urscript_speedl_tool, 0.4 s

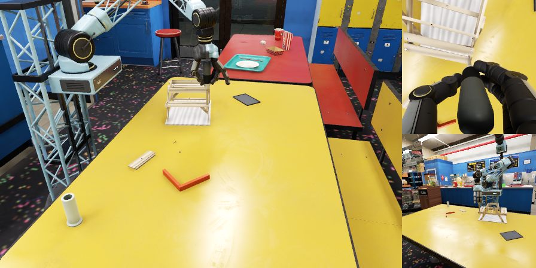R 21 494 1378, 3 100 3, 99 -4 14, 25, tips 0 -22 175, 30 17 178, 0 27 177, -30 95 176. Base. Camera 729, 0 49 87, 100 1 0

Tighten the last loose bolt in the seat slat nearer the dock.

speedl(in_tool([0.002, 0.000, -0.006, 0.00, 0.00, 0.00]), a=5)
rq_move(237)
set_thumb([0.000, 0.000, 0.000])
set_index([0.000, 0.000, 0.000])
set_middle([0.000, 0.000, 0.000])
set_ring([0.000, 0.000, 0.000])
set_base([0.000, 0.000, 0.000])
